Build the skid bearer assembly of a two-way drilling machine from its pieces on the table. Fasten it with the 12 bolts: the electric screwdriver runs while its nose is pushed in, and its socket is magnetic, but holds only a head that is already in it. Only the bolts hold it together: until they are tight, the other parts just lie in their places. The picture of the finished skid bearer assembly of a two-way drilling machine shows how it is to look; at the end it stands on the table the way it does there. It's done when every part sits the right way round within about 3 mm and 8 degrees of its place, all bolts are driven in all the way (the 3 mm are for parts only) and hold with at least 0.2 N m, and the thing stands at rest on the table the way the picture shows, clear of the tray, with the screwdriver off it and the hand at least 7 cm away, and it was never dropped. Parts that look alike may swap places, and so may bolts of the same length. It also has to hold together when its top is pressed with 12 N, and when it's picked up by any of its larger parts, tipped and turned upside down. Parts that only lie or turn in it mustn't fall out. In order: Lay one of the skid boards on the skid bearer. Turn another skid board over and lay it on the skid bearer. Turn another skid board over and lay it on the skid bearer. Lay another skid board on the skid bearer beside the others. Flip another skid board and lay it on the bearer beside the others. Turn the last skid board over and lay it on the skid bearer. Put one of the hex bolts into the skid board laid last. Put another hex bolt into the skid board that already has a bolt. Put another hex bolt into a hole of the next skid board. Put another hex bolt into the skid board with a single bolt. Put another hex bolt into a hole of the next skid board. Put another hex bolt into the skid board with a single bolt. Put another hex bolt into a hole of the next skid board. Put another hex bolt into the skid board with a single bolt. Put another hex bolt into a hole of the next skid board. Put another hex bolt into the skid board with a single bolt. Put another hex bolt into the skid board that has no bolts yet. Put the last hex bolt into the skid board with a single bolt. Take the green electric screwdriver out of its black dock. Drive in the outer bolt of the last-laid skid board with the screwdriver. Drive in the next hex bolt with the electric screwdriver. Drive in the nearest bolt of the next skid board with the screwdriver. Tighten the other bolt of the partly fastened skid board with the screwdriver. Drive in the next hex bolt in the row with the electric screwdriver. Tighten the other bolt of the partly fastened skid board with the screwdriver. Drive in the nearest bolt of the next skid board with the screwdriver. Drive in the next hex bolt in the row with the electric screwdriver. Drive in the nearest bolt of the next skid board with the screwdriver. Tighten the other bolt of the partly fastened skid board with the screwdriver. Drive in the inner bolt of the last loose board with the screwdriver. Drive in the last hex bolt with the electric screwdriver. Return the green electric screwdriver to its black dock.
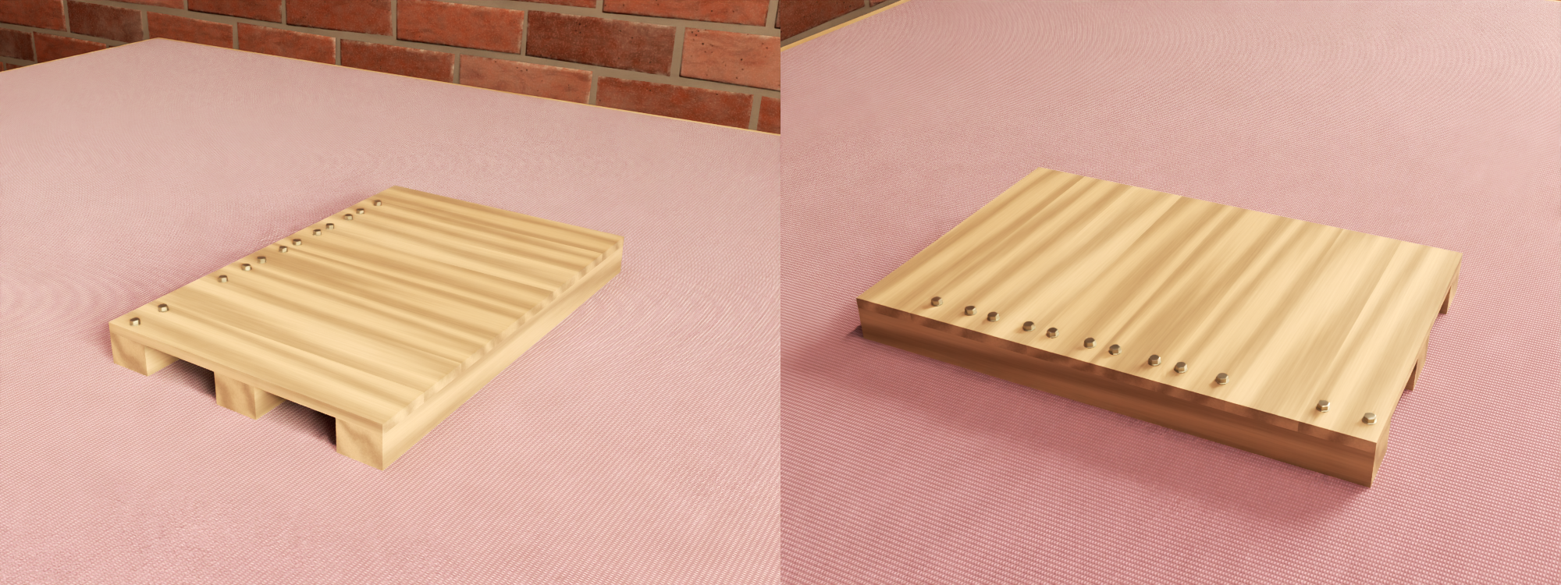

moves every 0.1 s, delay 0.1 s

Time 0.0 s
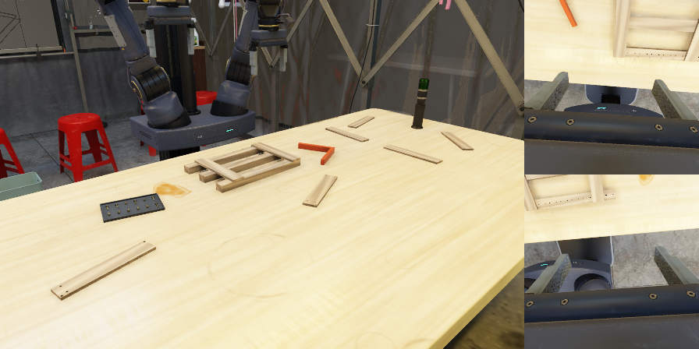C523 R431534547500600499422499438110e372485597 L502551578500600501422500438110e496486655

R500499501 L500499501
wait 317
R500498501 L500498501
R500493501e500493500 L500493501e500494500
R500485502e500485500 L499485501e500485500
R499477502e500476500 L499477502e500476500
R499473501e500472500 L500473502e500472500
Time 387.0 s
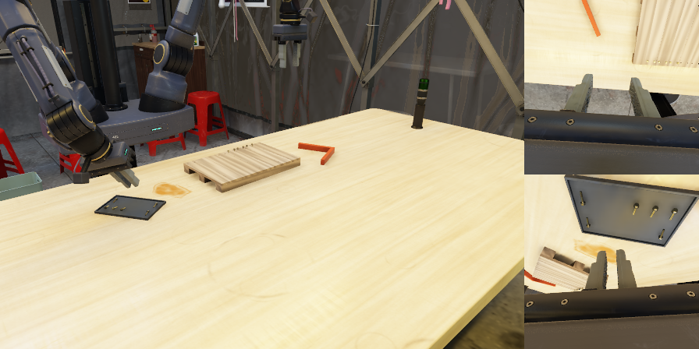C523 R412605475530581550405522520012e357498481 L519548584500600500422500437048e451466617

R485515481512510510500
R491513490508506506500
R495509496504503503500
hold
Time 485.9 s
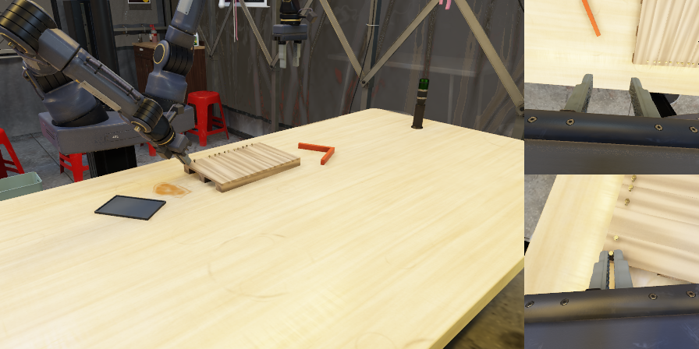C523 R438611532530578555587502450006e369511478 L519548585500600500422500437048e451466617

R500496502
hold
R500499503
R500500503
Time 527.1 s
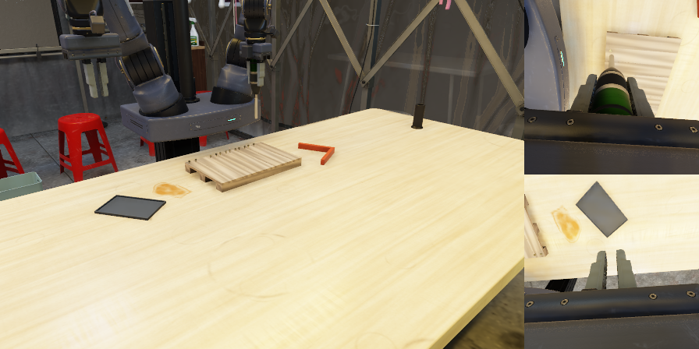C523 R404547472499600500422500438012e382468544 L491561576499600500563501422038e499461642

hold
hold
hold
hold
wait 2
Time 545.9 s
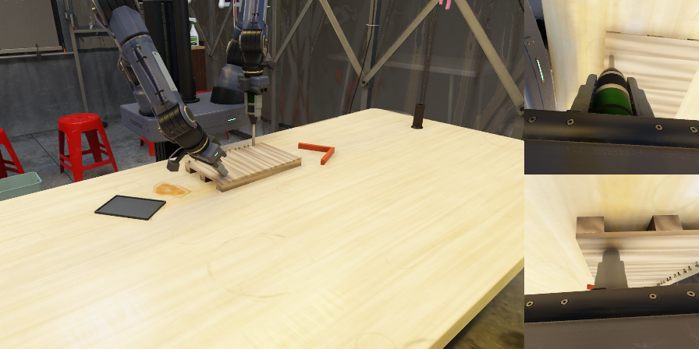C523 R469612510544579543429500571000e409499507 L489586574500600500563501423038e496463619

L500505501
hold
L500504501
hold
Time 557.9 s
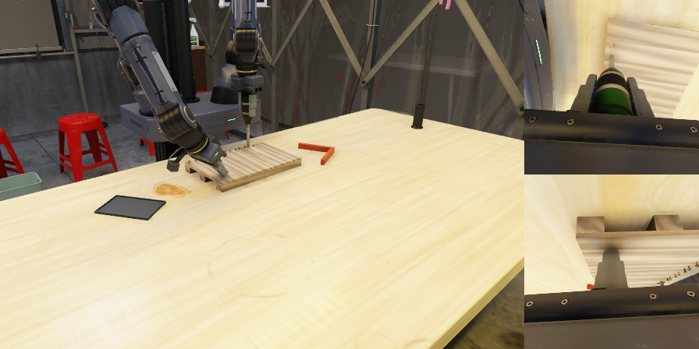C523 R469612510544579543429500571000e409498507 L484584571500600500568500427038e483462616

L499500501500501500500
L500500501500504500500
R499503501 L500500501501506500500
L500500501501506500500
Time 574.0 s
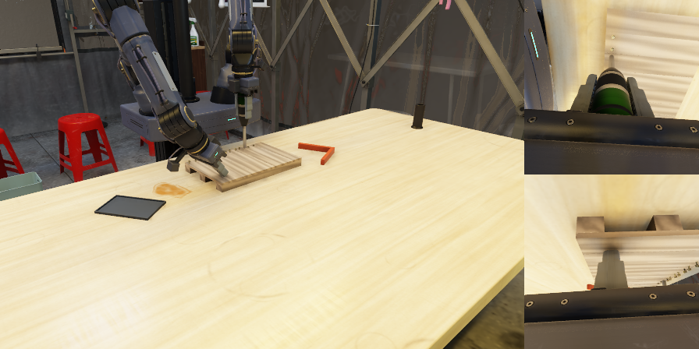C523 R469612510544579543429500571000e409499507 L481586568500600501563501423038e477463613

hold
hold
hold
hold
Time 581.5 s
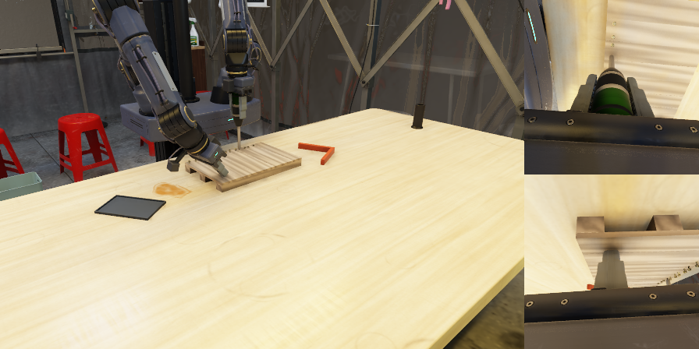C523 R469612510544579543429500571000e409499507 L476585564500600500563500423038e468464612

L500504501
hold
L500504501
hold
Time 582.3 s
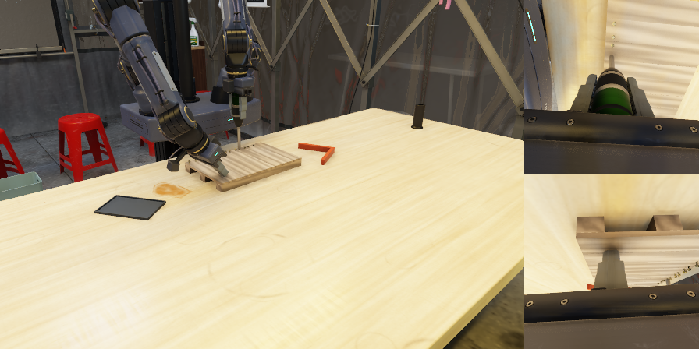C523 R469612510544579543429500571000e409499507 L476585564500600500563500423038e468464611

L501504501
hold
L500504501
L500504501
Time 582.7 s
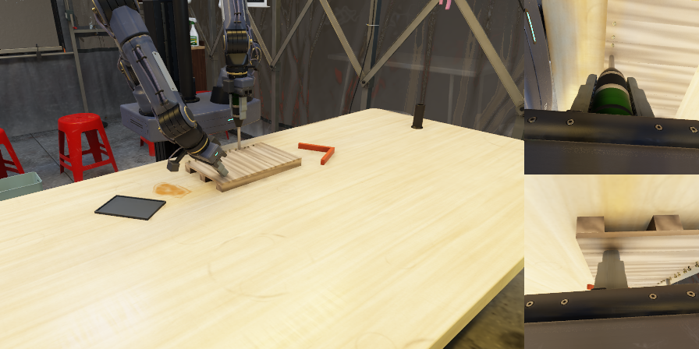C523 R469612510544579543429500571000e409499507 L477585564500600500563501423038e469464611

hold
hold
L500504501
hold
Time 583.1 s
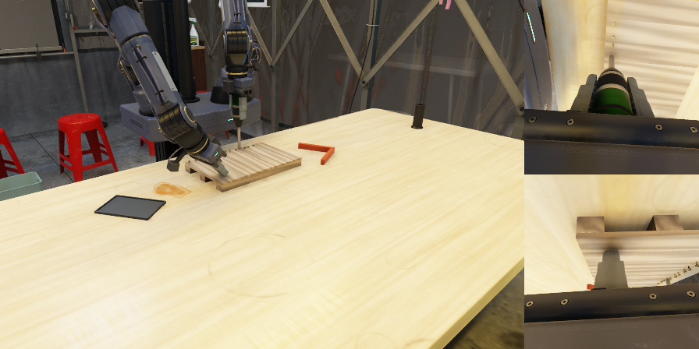C523 R469612510544579543429500571000e409499507 L476585564500600500563500423038e468464611

L500504501
hold
hold
L500504501
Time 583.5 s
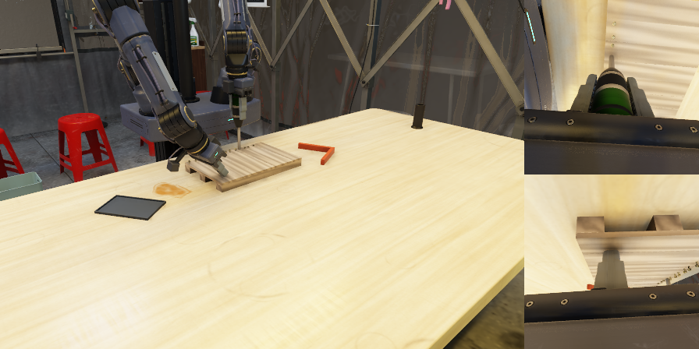C523 R469612510544579543429500571000e409499507 L476585564500600500563500423038e468464611

hold
L500504501
hold
L501504501
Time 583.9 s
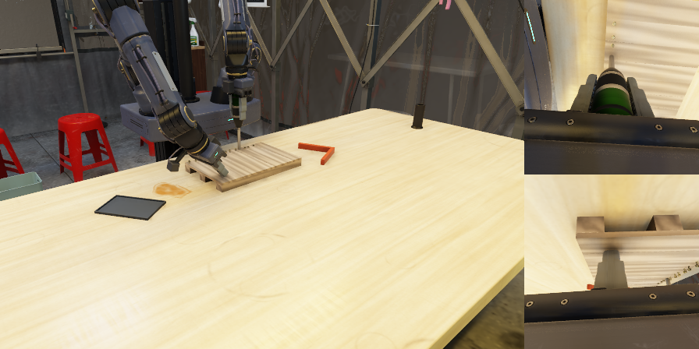C523 R469612510544579543429500571000e409499507 L476586564500600500563500423038e468464611

hold
L500504501
L500504501
hold
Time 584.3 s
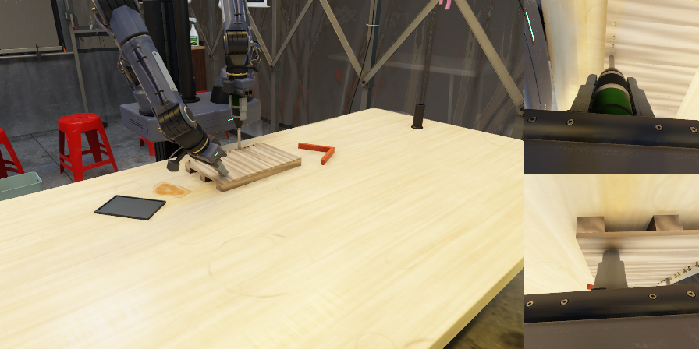C523 R469612510544579543429500571000e409499507 L477586564500600500563501423038e469464611

hold
hold
L500505501
hold
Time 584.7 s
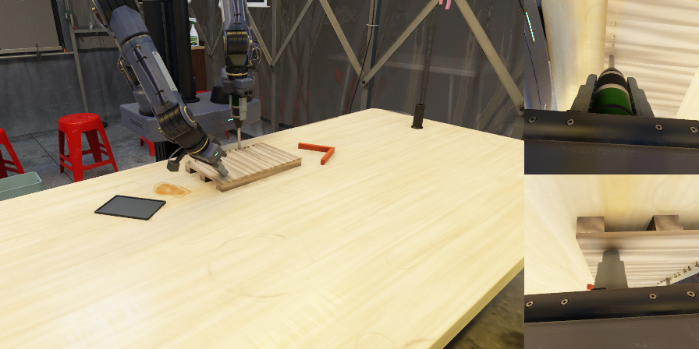C523 R469612510544579543429500571000e409499507 L476586564500600500563500423038e468464611

hold
hold
hold
Le488504495
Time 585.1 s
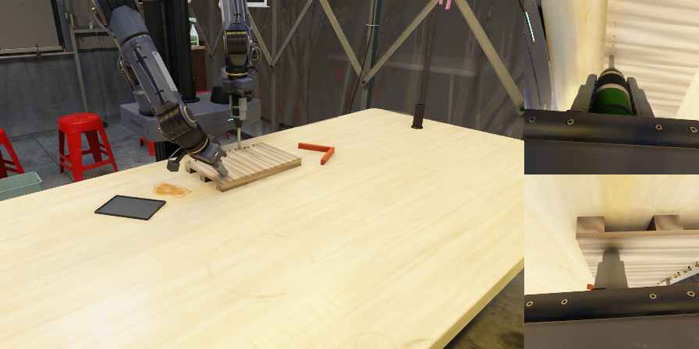C523 R469612510544579543429500571000e409499507 L476586564500600500563500423038e468464611

hold
hold
hold
hold
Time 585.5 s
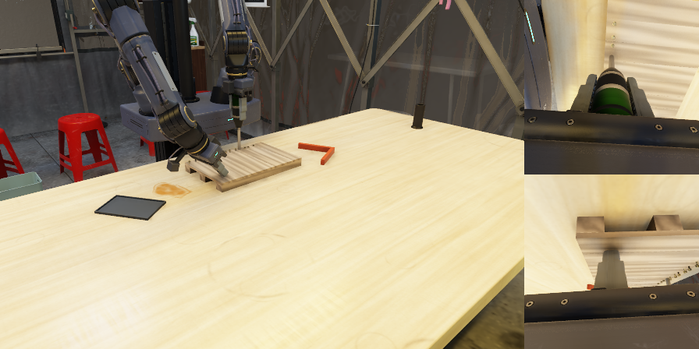C523 R469612510544579543429500571000e409499507 L476586564500600500563500423038e465465611

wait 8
L500504501
L501502501
L501499501
L500494501
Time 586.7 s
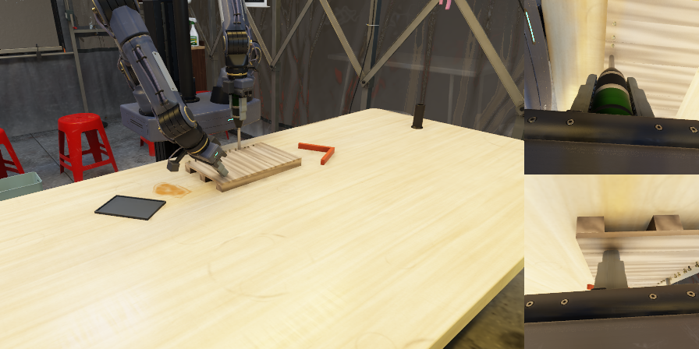C523 R469612510544579543429500571000e409499507 L476586564500600500563500423038e465465611

L499491501
L498489499
L497489497
L494493495
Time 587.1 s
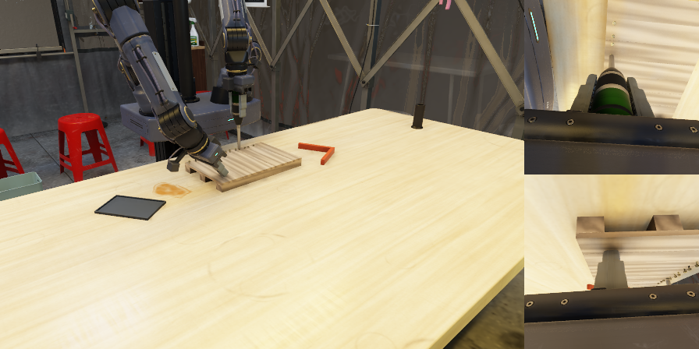C523 R469612510544579544429500571000e409499507 L476583564500600500563500423038e465464614

L493498495
L495500496
L498501499
hold
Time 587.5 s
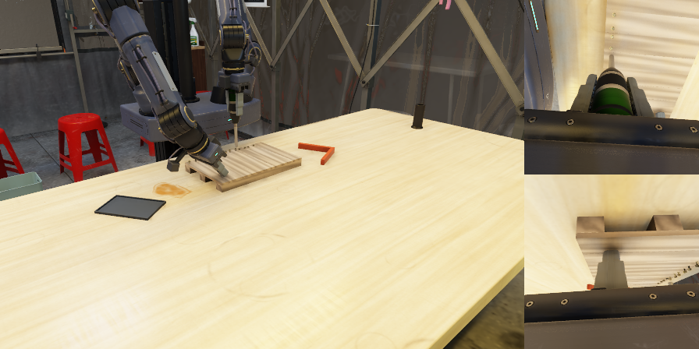C523 R469612510544579543429500571000e409498507 L474581562500600500563500423038e464464613

hold
hold
hold
hold
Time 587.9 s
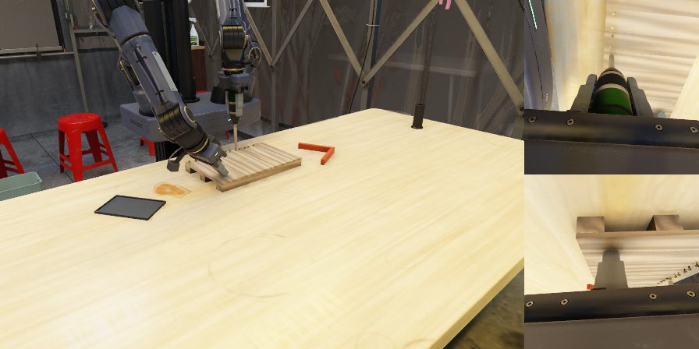C523 R469612510544579543429500571000e409498507 L474582562500600500563500423038e464464613

hold
hold
hold
hold
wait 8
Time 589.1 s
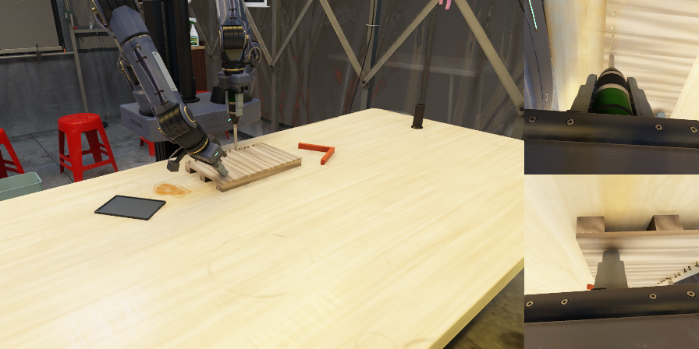C523 R469612510544579543429500571000e409498507 L474582562500600500563500423038e464464613

hold
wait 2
L499499501
hold
hold
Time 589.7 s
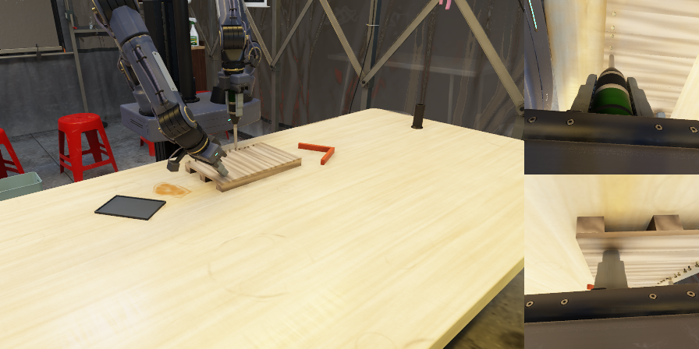C523 R469612510544579543429500571000e409498507 L474582562500600500563500423038e464464613

L500499501
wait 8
L500500501
L500502501
L500505501
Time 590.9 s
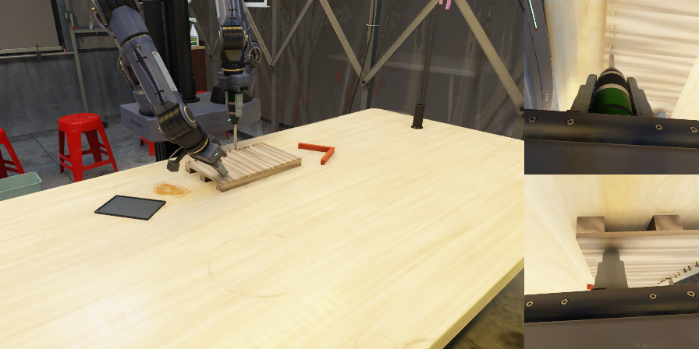C523 R469612510544579543429500571000e409498507 L473582562500600500563500423038e463464613

L500505501
L500505501500500500500
L500506501
hold
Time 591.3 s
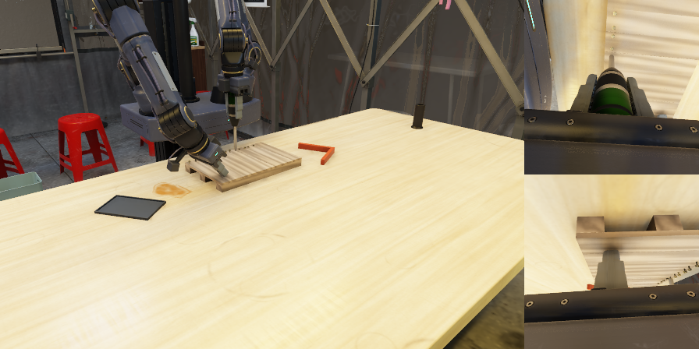C523 R469612510544579543429500571000e409498507 L473584562500600500563500423038e463465611

hold
hold
hold
L500504501
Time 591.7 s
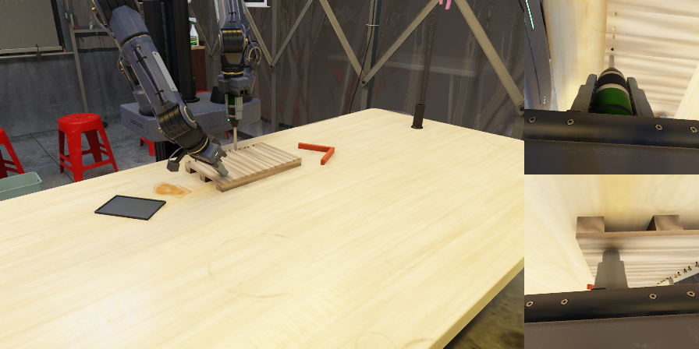C523 R469612510544579543429500571000e409499507 L473584562500600501563501423038e463465610

hold
hold
L500504501
hold
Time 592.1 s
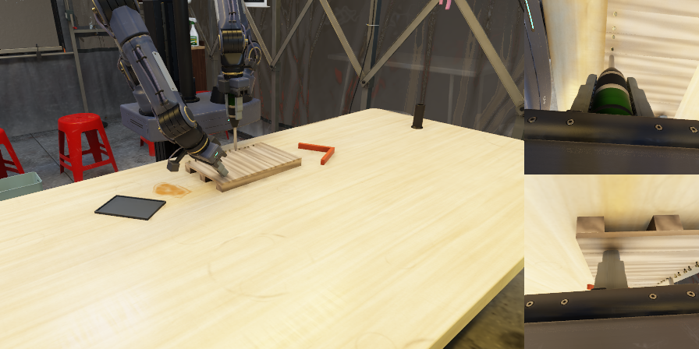C523 R469612510544579543429500571000e409499507 L473585562500600501563501423038e463465610

hold
L500504501
hold
L500504501
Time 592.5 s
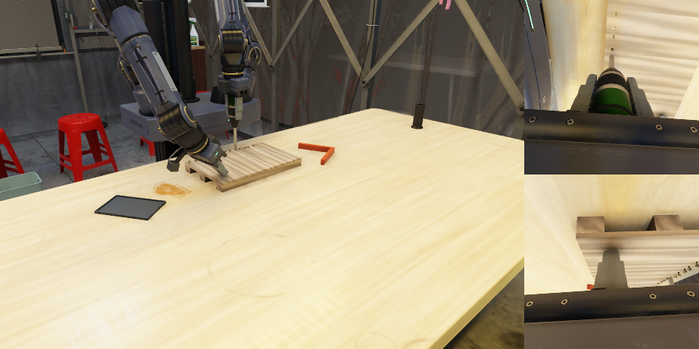C523 R469612510544579543429500571000e409499507 L473585562500600501563501423038e463465610

hold
L500504501
hold
L500504501
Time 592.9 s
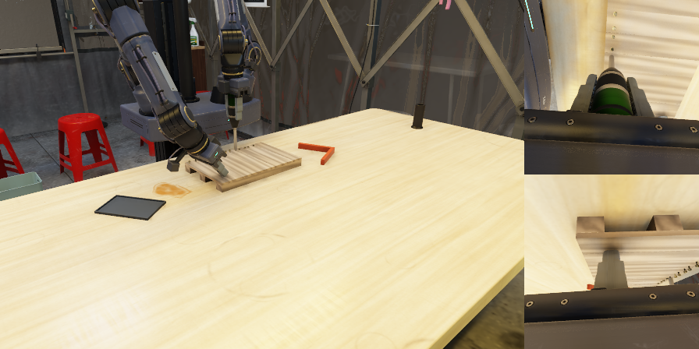C523 R469612510544579543429500571000e409499507 L473585562500600501563501423038e463466610

hold
L500504501
L500504501
hold
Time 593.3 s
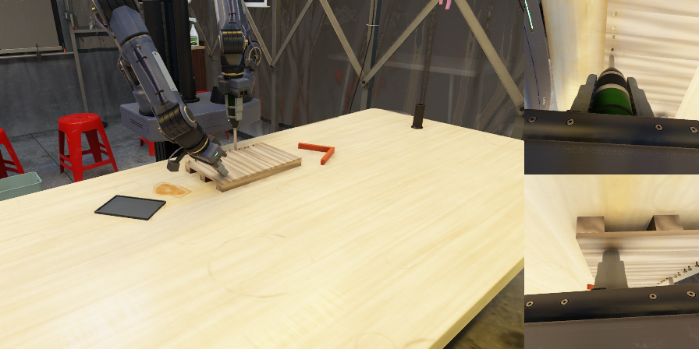C523 R469612510544579543429500571000e409499507 L473585562500600501563501423038e463466610

L500504501
hold
L500504501
hold
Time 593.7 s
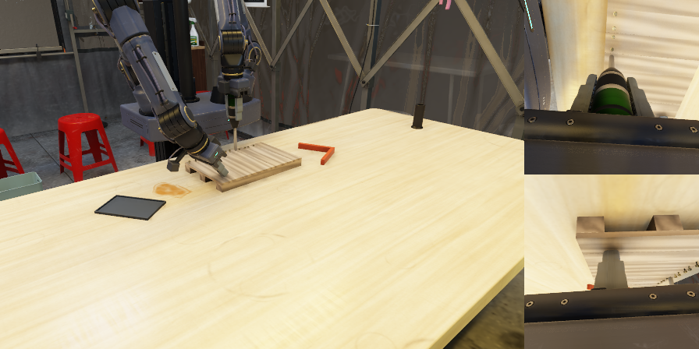C523 R469612510544579543429500571000e409499507 L473585562500600501563501423038e463466610

L500504501
hold
L500504501
hold
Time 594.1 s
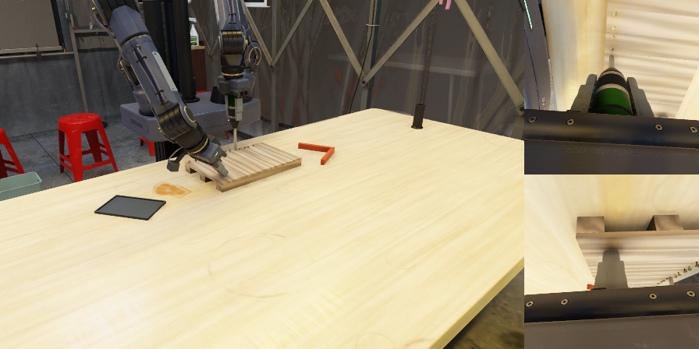C523 R469612510544579543429500571000e409499507 L473585562500600501563501423038e463466609

L500505501
L500504501
hold
hold
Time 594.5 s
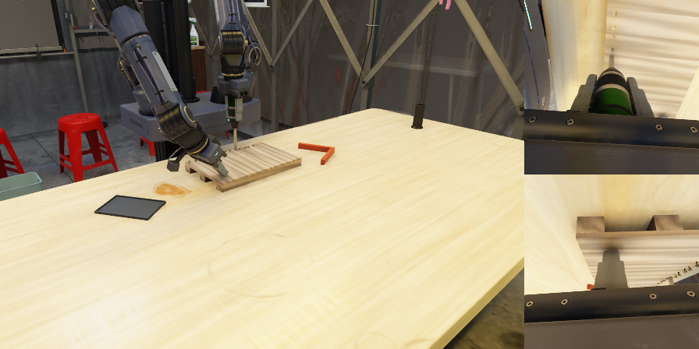C523 R469612510544579543429500571000e409499507 L473586562500600501563501423038e463466609

L500504501
hold
L500504501
hold
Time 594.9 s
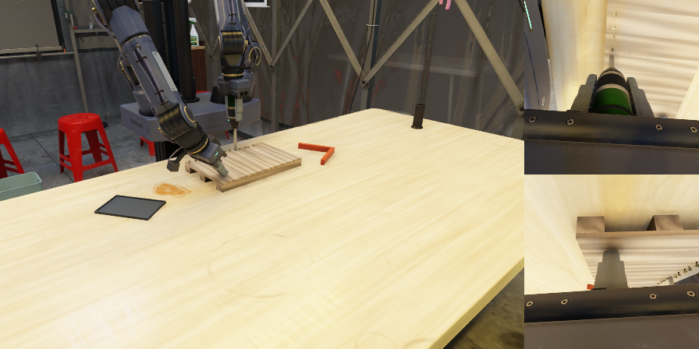C523 R469612510544579543429500571000e409499507 L473586562500600501563501423038e463466609

L500504501
hold
hold
hold
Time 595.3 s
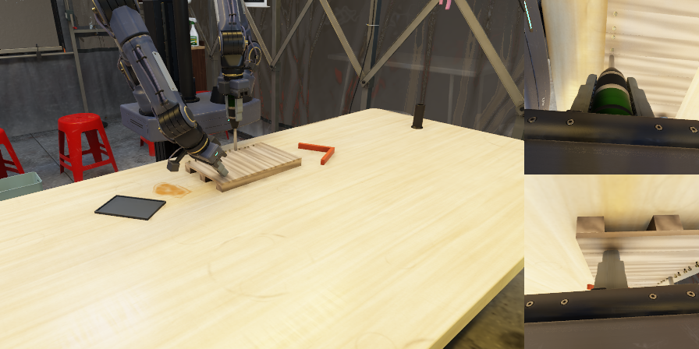C523 R469612510544579543429500571000e409499507 L473586562500600501564500423038e463466609

hold
hold
hold
hold
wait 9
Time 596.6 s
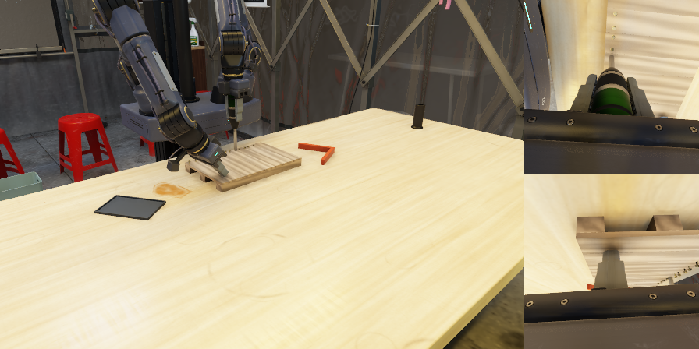C523 R469612510544579543429500571000e409499507 L473586562500600501563500423038e463466609

hold
hold
hold
hold
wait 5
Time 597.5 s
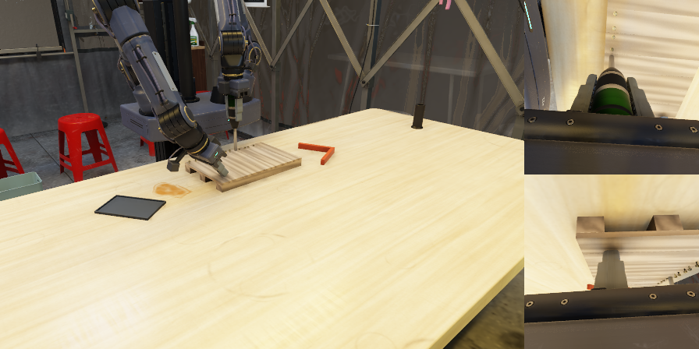C523 R469612510544579543429500571000e409499507 L473586562500600501563500423038e463466609

hold
hold
hold
hold
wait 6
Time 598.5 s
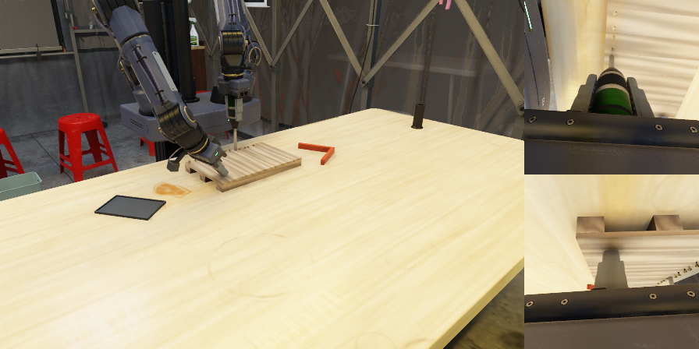C523 R469612510544579543429500571000e409499507 L473586562500600501563500423038e463466609

hold
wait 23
L500503501
L500501501
L500497501
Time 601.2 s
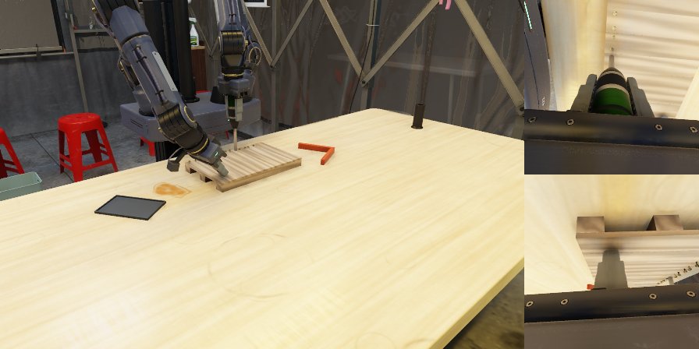C523 R469612510544579543429500571000e409499507 L473586562500600501563500423038e463466609

L500493501
L499491500
L497489499
L494491497
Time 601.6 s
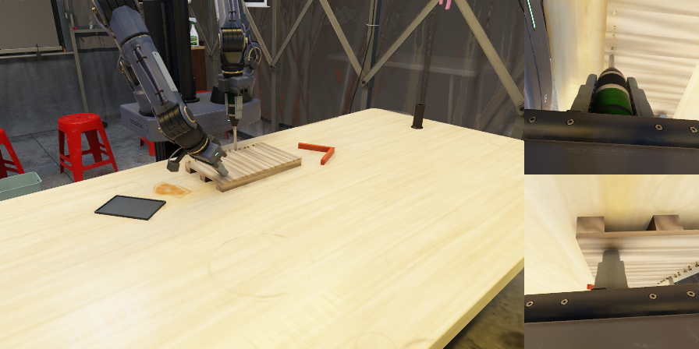C523 R469612510544579544429500571000e409499507 L473583562500600500563500423038e463465611

L492494495
L491498493
L491500493
L494501496
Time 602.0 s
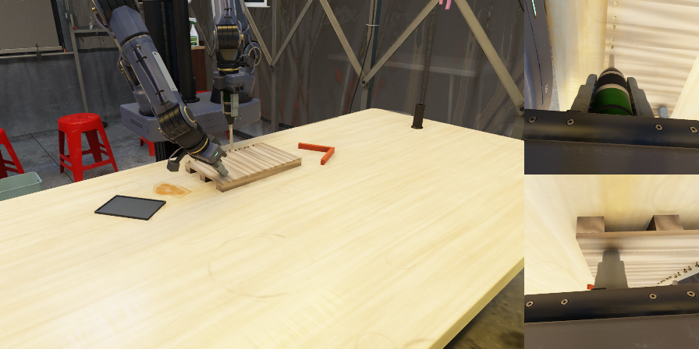C523 R469612510544579543429500571000e409498507 L470582559500600500563500423038e461465612

hold
L500500501
hold
hold
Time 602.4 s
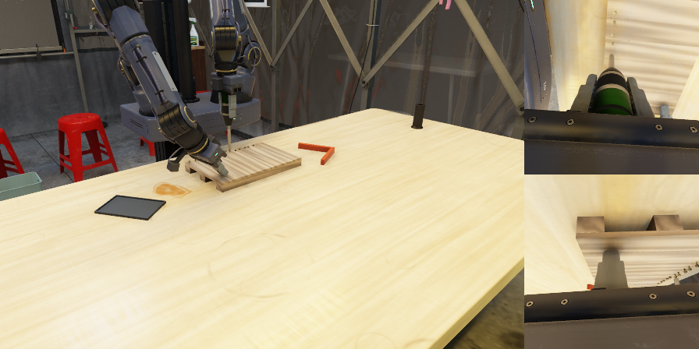C523 R469612510544579543429500571000e409498507 L469582558500600500563500423038e460466611

hold
hold
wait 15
L500500501
L499503501
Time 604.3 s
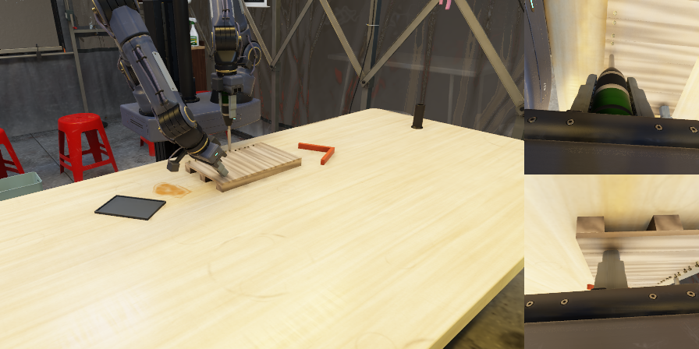C523 R469612510544579543429500571000e409498507 L469582558500600500563500423038e460466611

L499505502
L500506502
L500506501500500501500
L500506501
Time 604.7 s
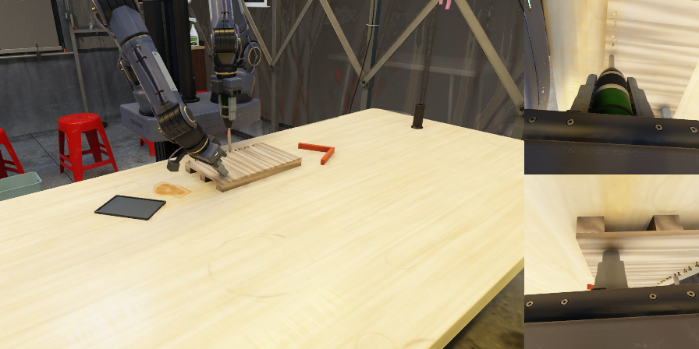C523 R469612510544579543429500571000e409498507 L469584558501600500563500423038e460466609

hold
hold
hold
hold
